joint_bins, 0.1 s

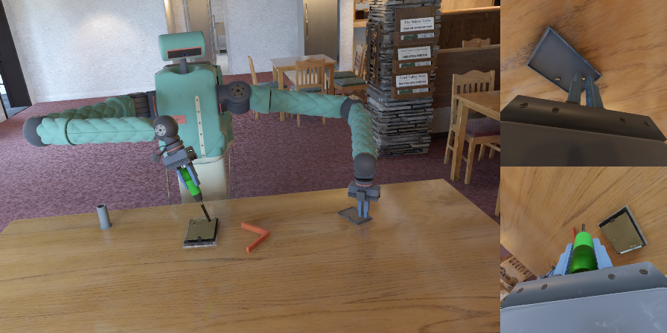R joints 97 32 -91 109 -94 69 -71, 754 53 258, 23 32 -92, -45 -80 -40, 35. L joints 45 80 -54 97 81 -81 -20, 668 681 24, 0 0 -100, 58 82 0, 10. Torso joints 600. Base. Camera 2022 223 828, -92 2 -38, 6 100 -8

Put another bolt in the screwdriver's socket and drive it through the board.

128 128 128 128 128 128 128 1 128 128 128 128 128 128 128 24 128 128 128 128
